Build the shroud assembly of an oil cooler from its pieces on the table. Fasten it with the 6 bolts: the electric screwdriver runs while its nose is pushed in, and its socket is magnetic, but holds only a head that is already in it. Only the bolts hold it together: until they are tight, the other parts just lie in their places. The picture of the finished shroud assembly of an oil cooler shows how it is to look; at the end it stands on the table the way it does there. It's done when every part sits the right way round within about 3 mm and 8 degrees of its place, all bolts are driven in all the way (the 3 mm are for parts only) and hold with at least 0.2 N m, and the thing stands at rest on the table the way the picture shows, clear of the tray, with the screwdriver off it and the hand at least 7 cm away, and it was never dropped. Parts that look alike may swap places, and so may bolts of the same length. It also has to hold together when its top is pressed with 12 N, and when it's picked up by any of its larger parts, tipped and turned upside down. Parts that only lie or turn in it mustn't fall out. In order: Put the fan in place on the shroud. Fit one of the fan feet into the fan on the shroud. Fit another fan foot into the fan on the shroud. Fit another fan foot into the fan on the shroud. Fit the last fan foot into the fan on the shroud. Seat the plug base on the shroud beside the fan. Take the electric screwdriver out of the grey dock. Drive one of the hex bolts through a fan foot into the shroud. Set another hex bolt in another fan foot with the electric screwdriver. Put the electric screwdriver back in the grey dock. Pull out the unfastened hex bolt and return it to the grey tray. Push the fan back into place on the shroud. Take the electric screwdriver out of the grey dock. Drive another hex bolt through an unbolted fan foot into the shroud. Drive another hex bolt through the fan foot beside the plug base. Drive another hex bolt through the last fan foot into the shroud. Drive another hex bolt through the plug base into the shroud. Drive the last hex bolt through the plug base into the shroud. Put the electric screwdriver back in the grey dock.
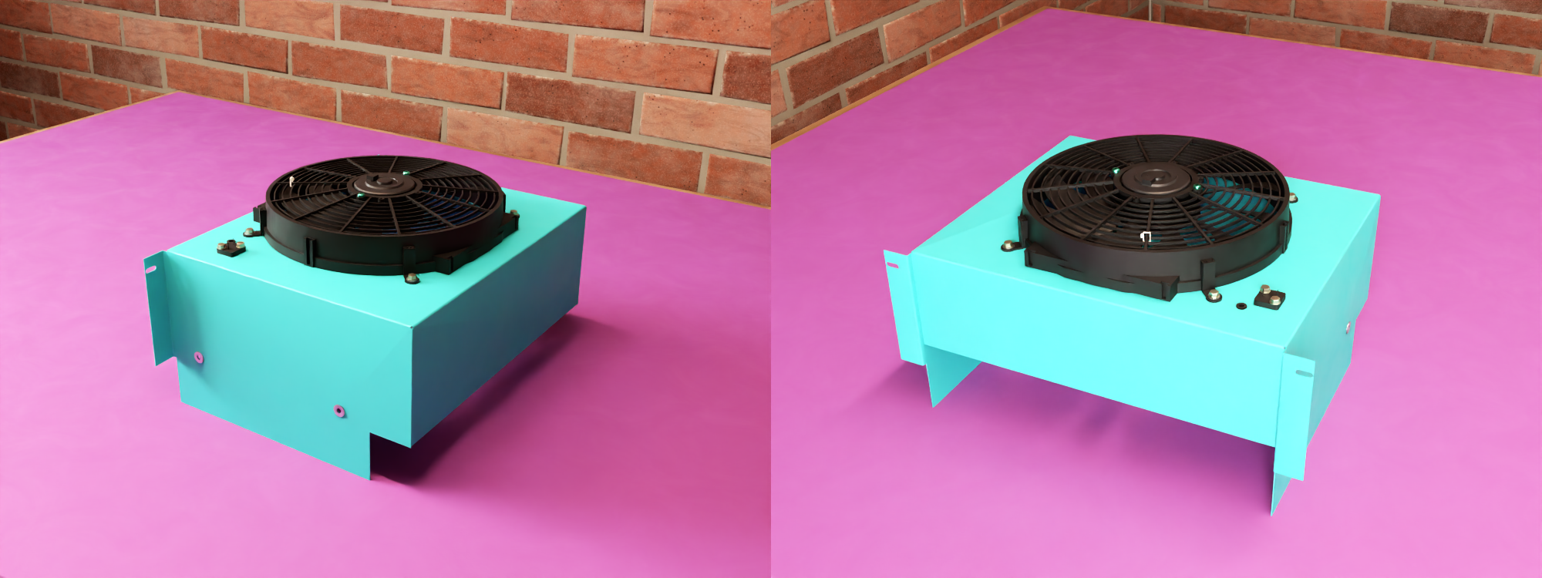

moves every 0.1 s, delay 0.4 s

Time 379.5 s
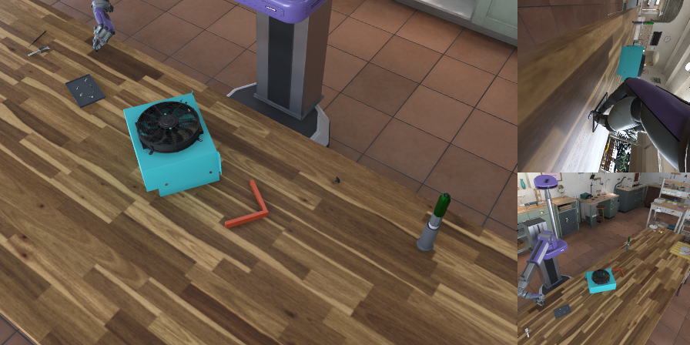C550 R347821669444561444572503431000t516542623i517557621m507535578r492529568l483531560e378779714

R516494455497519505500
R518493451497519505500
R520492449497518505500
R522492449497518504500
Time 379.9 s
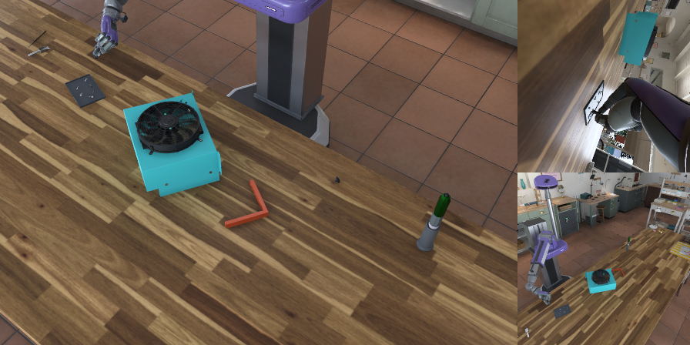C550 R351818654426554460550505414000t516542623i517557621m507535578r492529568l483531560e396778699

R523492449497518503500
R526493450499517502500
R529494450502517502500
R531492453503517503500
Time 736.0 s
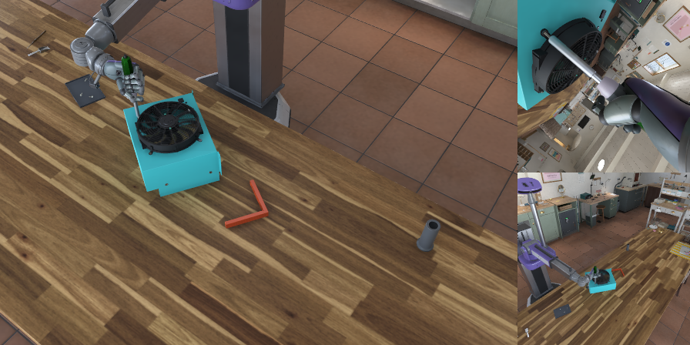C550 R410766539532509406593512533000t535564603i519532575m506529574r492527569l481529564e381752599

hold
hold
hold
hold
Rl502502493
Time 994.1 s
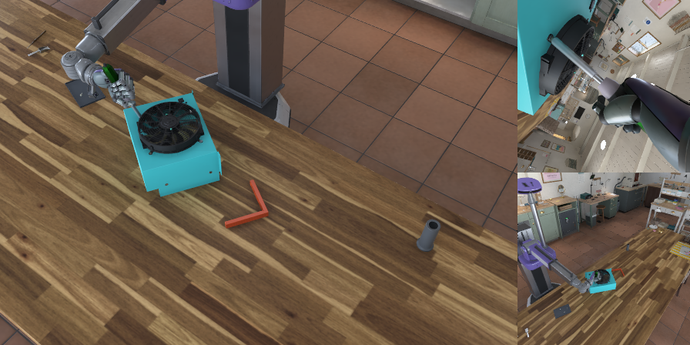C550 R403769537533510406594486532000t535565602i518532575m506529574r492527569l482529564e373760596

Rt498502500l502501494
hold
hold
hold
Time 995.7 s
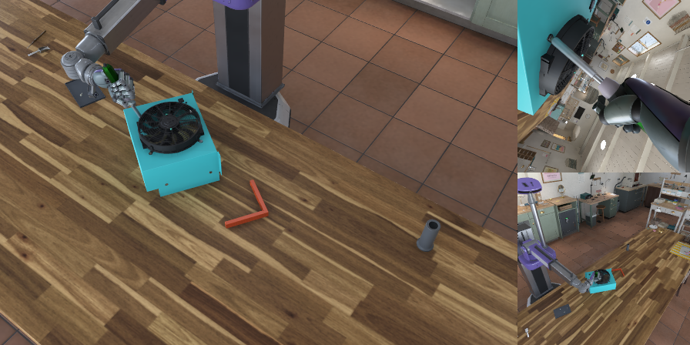C550 R403769537533510406594486532000t534565602i518532575m506529574r492527569l482529564e373760596

Rt499502499
hold
hold
hold
hold
Rt499502499
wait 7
Rl502501494
hold
Rt499502499
hold
Rl502500494
hold
Rt500502500
hold
hold
hold
Rt499502498
hold
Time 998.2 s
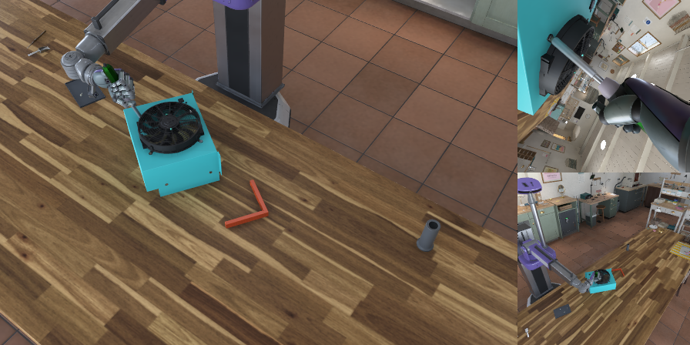C550 R403769537533510406594486532000t536565602i519532575m506529574r492527569l482529564e373760596

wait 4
Rt498502499
R500498501
R501497501500500502500
R502497501500500504500
R502497502500500504500
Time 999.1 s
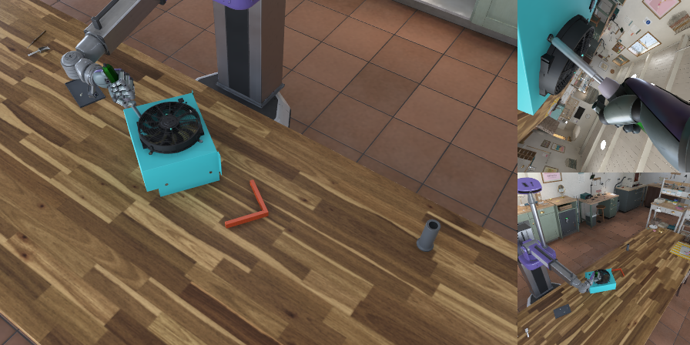C550 R403769537533510406594486532000t535565602i519532575m506529574r492527569l482529564e373760596

Rl502501494
hold
Rl501501494
Rt499500500
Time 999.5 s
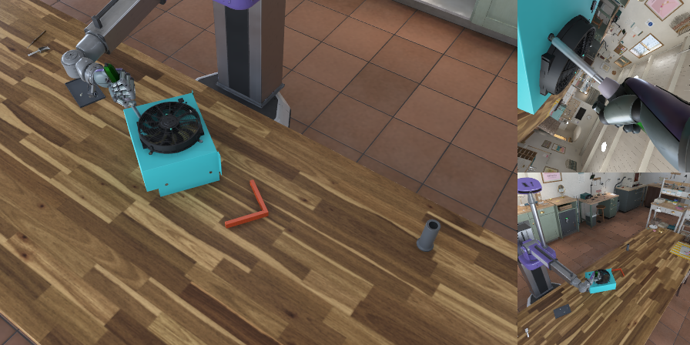C550 R403768537533510406594490532000t535565602i519532575m506529574r492527569l482529564e374759596

Rl502501493
hold
hold
hold
hold
Rl502500493
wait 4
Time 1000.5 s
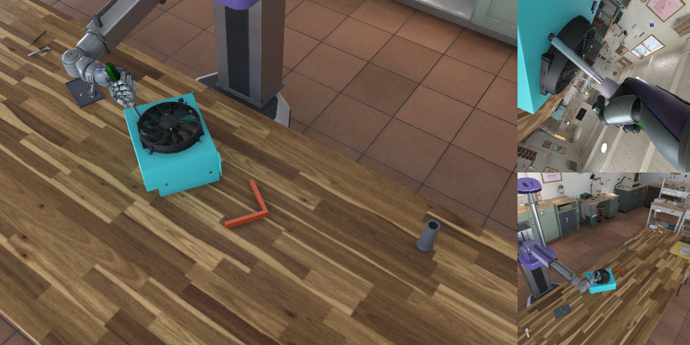C550 R403768537533511406594490532000t535564602i519532575m506529574r492527569l482529564e374759596

hold
Rl502500494
Rt499502499
Rt498502499
hold
hold
hold
Rt498502499
hold
hold
hold
Rt498503499
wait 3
Rt498502498l502501493
hold
hold
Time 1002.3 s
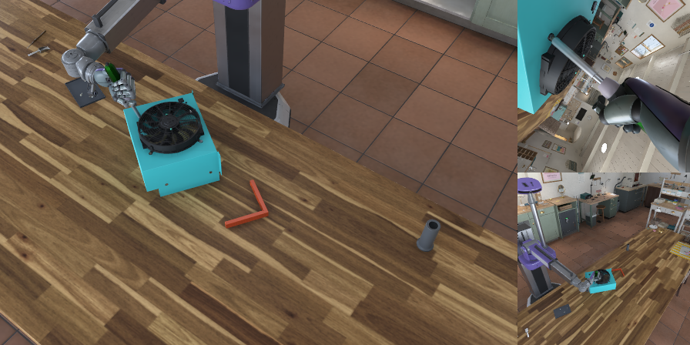C550 R403768537533511406594490532000t534565601i518532575m506529574r492527569l482529564e374759596

hold
hold
hold
hold
Rl502501494
Rt499502499
hold
hold
Rt499501500
Rt500500501
hold
hold
Rt499501499
Rt499501499
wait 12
R500499502
hold
R500499502
R500499502501499500500
R501499502500497500500
R501499501
R499500501501502500500
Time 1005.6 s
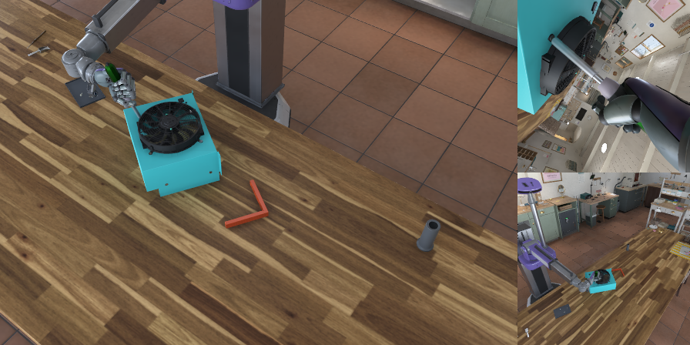C550 R403768537533511406594491532000t535564602i518532575m506529574r492527569l482529564e374759597

R498501501502505500500
R500500501500502500500l502500493
R501500501499499500500
hold
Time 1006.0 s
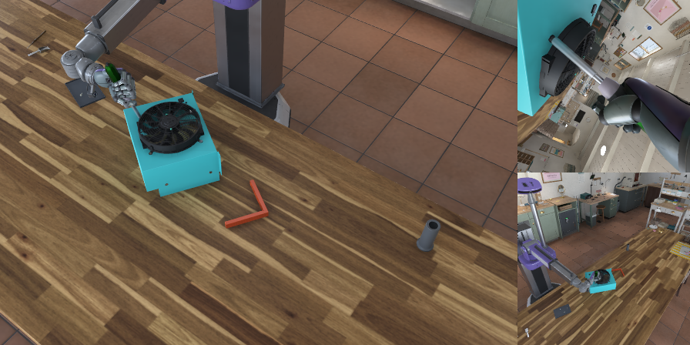C550 R404769537535510407594490534000t535564602i518532575m506529574r492527569l482529564e373759596

hold
R501499502
hold
hold
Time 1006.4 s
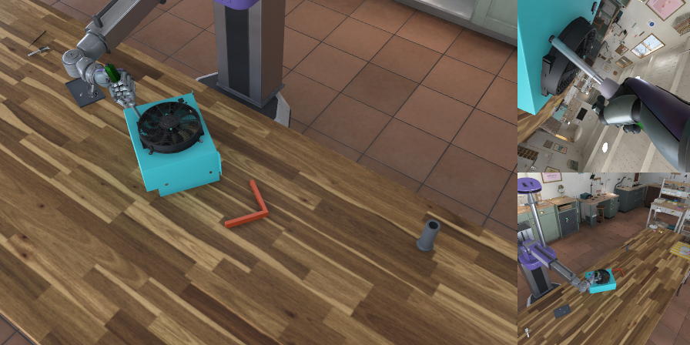C550 R403769537533511406594490532000t535564602i518532575m506529574r492527569l482529564e373759596

hold
hold
Rt498502499
Rl502501494
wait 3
Rt498502499
Rt498503499
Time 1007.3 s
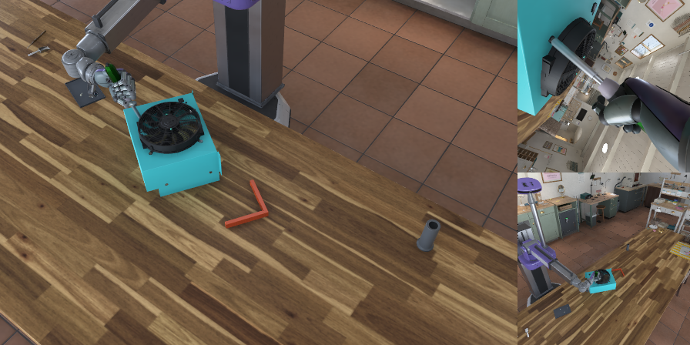C550 R403769537533511406594490532000t535565602i518532575m506529574r492527569l481529564e374759596

hold
hold
Rt498503498
hold
hold
Rl502500494
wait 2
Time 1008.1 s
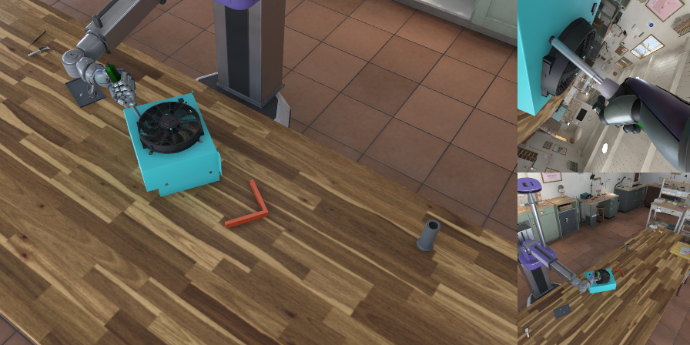C550 R403769537533511406594490532000t534565602i518532575m506529574r492527569l481529564e374759596

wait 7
Rt499503498
hold
hold
hold
hold
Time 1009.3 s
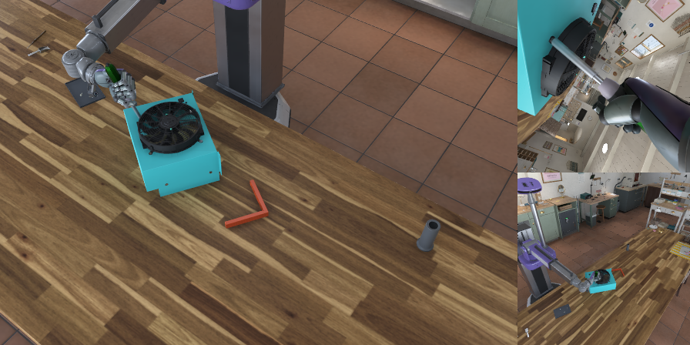C550 R403769537533511406594490532000t534565602i518532575m506529574r492527569l481529564e374759596

hold
hold
hold
Rt498502499
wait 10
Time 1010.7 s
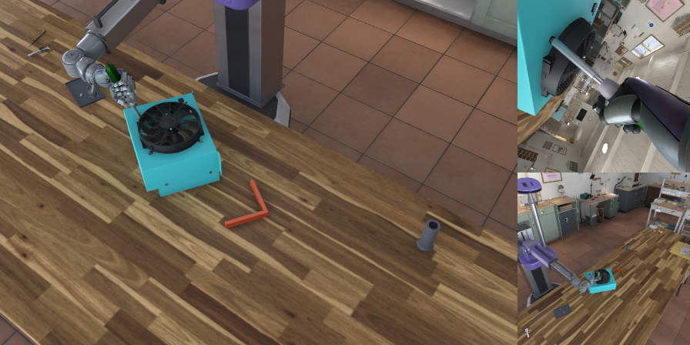C550 R403769537533511406594490532000t534565602i518532575m506529574r492527569l481529564e374759596

hold
hold
hold
hold
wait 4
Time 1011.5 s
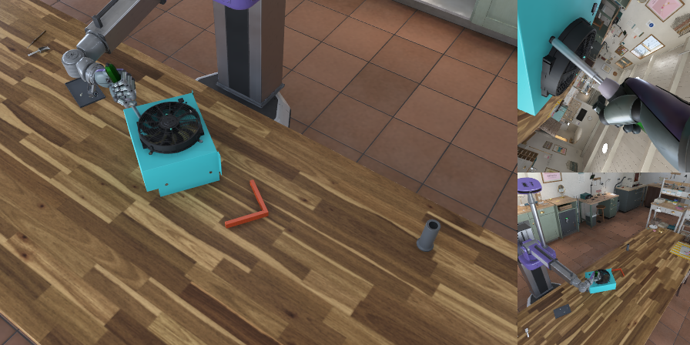C550 R403769537533511406594490532000t534565602i518532575m506529574r492527569l481529564e374759596

hold
hold
R500500501
R500501501
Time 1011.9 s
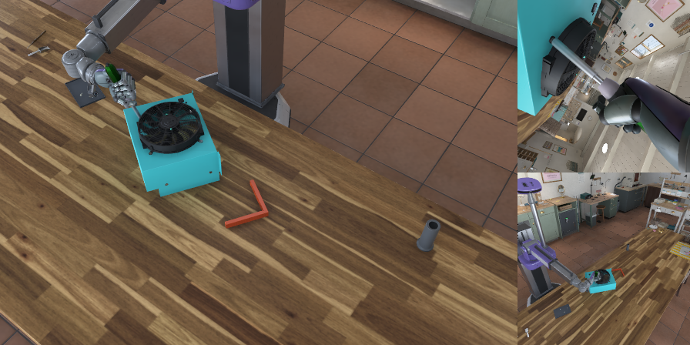C550 R403769537533511406594490532000t534565602i518532575m506529574r492527569l481529564e374759596

R501502501
Rt499501500
R501501502
R500501502499500500500t499500500
Rt500501500
R500501501t500501499
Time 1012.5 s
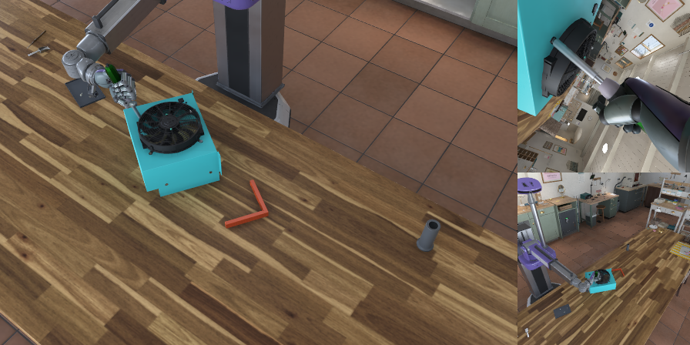C550 R404770537533512406594490532000t534565602i518532575m506529574r492527569l481529564e374760596

R501501500
Rt499501499
R501500502
hold
R500501502
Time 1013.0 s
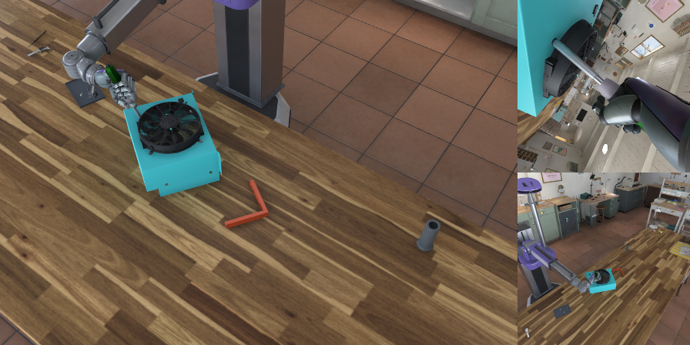C550 R404770537533512406594490532000t535565602i518532575m506529574r492527569l481529564e374760596

hold
hold
hold
hold
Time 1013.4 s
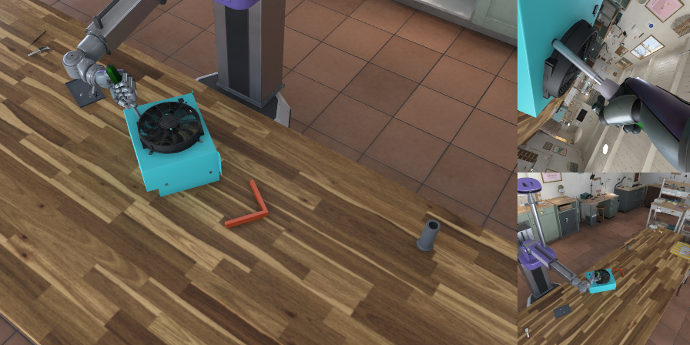C550 R404770537534512407594490533000t535564602i519532575m506529574r492527569l481529565e374760596

hold
hold
hold
hold
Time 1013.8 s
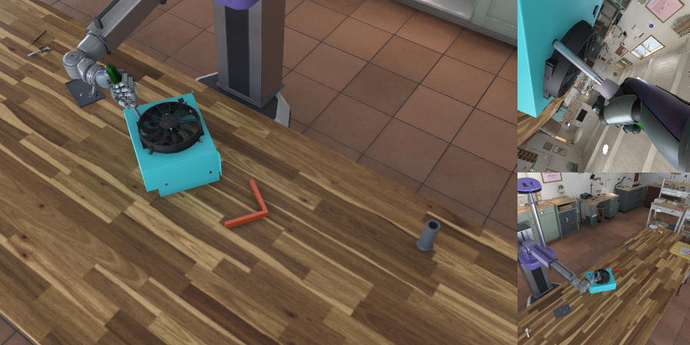C550 R404770537534512407594490533000t535564602i519532575m506529574r492527569l481529565e374760596

Rl502500493
hold
hold
hold
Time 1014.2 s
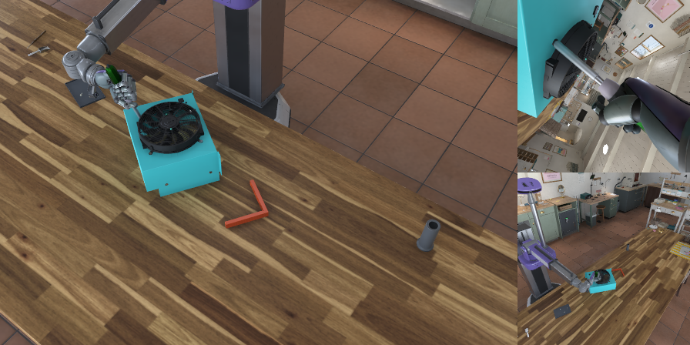C550 R404770537534512407594490533000t535564602i519532575m506529574r492527569l481529565e374760596

Rl502501492
hold
R500500501
R500499501
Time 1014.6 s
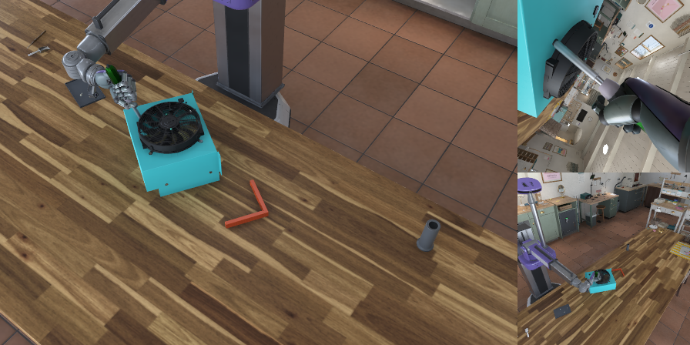C550 R404770537534512407594490533000t535564602i519532575m506529574r492527569l481529565e374760596

R500498501l502500492
R500497501
R499497501
Rl502500492
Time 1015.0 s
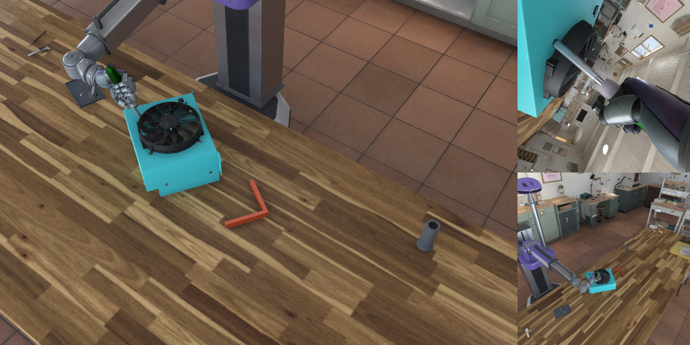C550 R404770537534512407594490533000t535564602i519532575m506529574r492527569l481529565e374760596

hold
hold
Rl501501491
hold
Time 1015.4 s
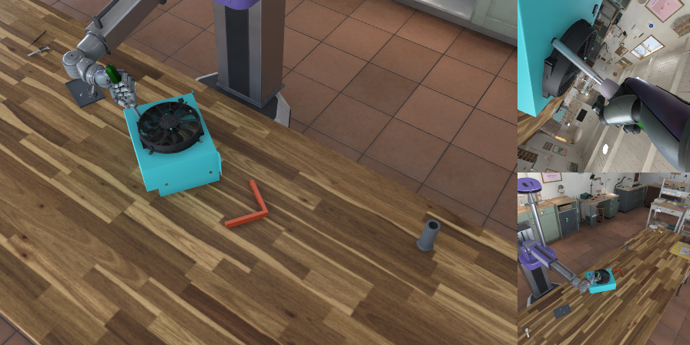C550 R404770537534511406594490533000t535564602i519532575m506529574r492527569l481529565e374760596

hold
hold
hold
R500498501
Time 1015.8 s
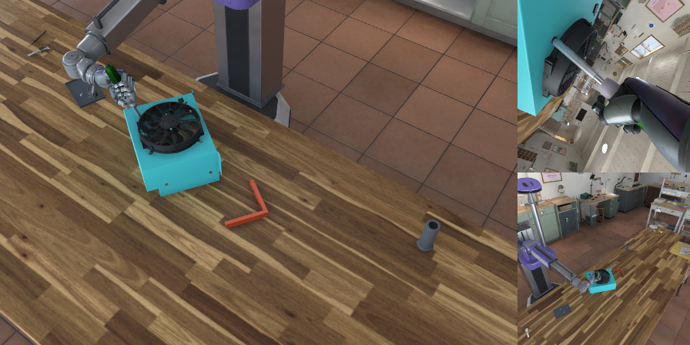C550 R404770537533511406594490532000t535564602i519532575m506529574r492526569l481529565e374760596

hold
hold
R500498502
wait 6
Rl501500491
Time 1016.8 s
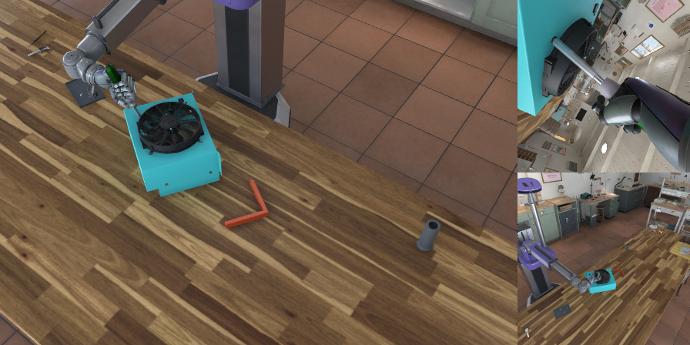C550 R404770537533511406594490532000t535564602i519532575m506529574r492526569l481529565e374760596

hold
hold
hold
hold
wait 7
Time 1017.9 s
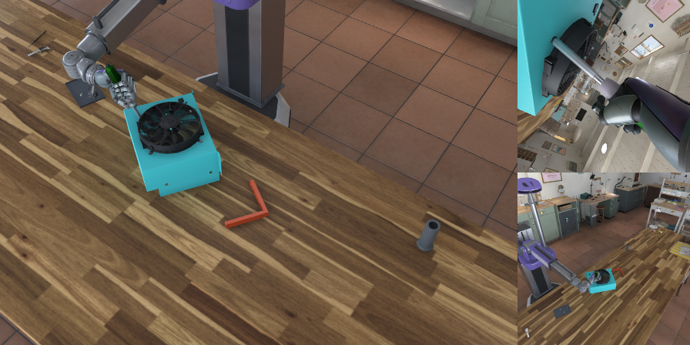C550 R404770537533511406594490532000t535564602i519532575m506529574r492526569l481528564e374760596

hold
Rl501501490
hold
hold
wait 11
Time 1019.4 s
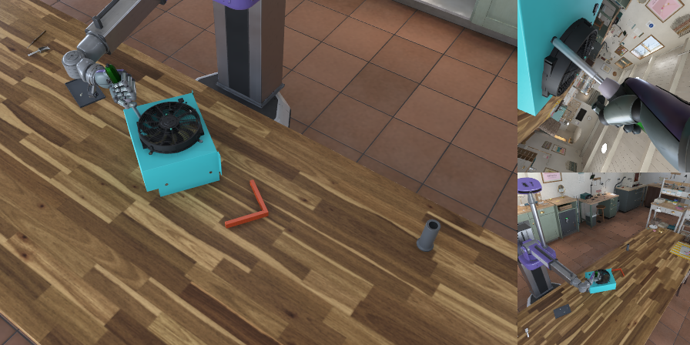C550 R404770537533511406594490532000t535564602i519532575m506529574r492526569l481529564e374760596

hold
hold
hold
hold
Rl501500490
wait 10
Rl502501491
hold
hold
hold
Rl501501491
hold
hold
hold
hold
hold
hold
hold
hold
hold
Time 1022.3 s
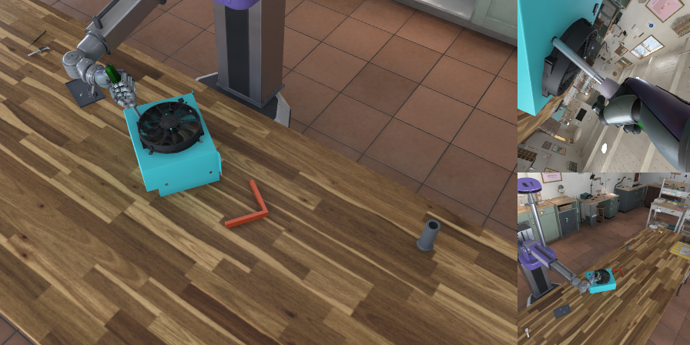C550 R404770537533511406594490532000t535564602i519532575m506529574r492526569l481528564e374760596

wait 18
R500498501
R500498500
R501498499
R501498498
R500498500
R500498502
R499497505
R499497506
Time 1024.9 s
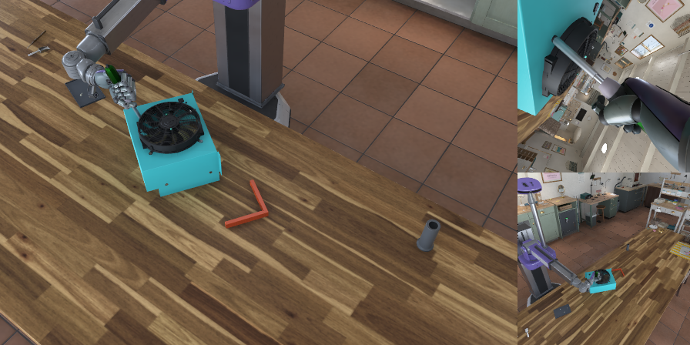C550 R404770537533511406594490532000t535564602i519532575m506529574r492526569l481529564e374760595

R498498506t498502499
R498498505
R499498503t499501500
R501498500
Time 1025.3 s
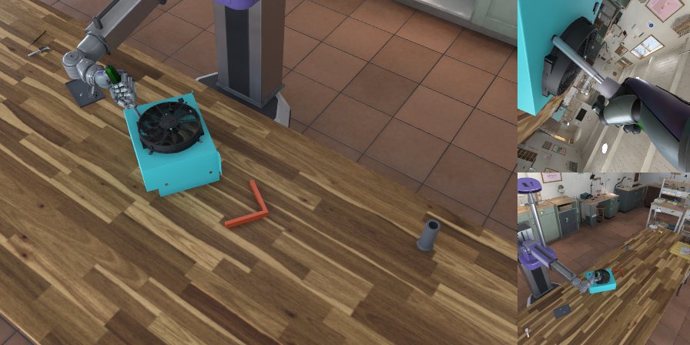C550 R404770537533511406594490532000t535564602i519532575m506529574r492526569l481529564e374760597

R501498498
R501498497
R501498497
R501498498
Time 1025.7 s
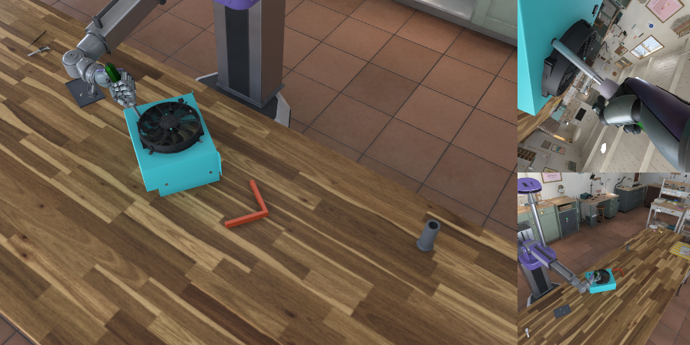C550 R403769538533510406594490532000t535564602i518532575m506529574r492526569l481528564e374760597

hold
R500498502t499502499
R499498504
R498498506
